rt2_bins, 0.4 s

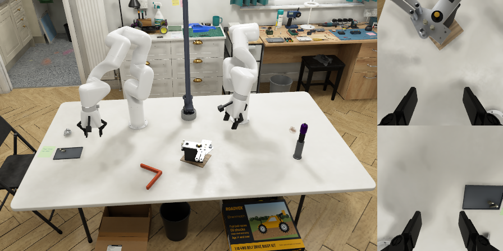R 327 -541 900, 8 -4 -100, 5 -100 4, 66. L 366 205 956, 10 -28 -96, -94 -34 0, 80. Camera 1769 -90 1938, -82 4 -58, 6 100 -2

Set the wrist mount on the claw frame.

0 84 79 118 133 131 70 65 128 128 128 128 128 128 27
